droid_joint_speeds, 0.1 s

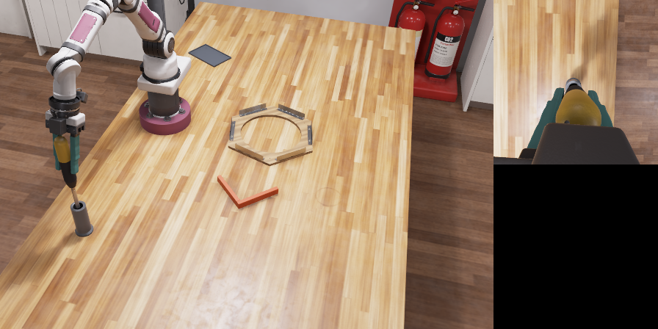R joints 94 31 79 -16 62 -17, -37 -522 231, -2 -29 -96, -100 6 0, 31. Camera 603 -1361 1107, -17 73 -66, 97 25 2

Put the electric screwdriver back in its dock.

[-0.01, 0.13, 0.29, 0.15, -0.50, 0.17, 1.00]
